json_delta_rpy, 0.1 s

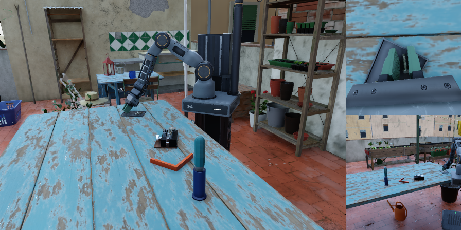R 266 -476 784, 49 -37 -79, -61 -79 -1, 19. Base. Camera 1533 494 1277, -85 -42 -32, -43 90 -3

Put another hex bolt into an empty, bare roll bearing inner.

{"arm": {"position": {"x": -0.2, "y": -0.6, "z": 4.6}, "grip": 0.19}}
